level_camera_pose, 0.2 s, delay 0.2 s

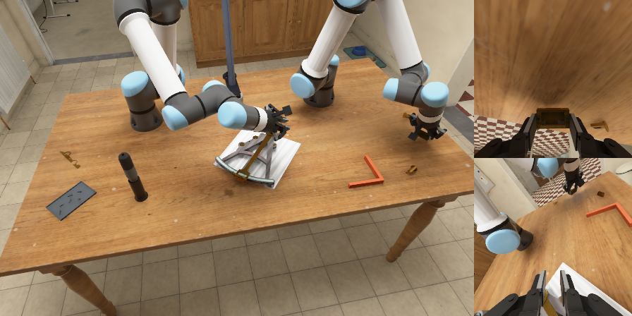R 145 674 810, 65 56 52, 23 50 -83, 21. L 729 803 891, 39 87 30, -60 -1 80, 47. Camera 1625, -2 72 69, 100 3 0
R536668453565556552523550417021 L682701473539587530440499580047

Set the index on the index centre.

L661696471539587530440499580037
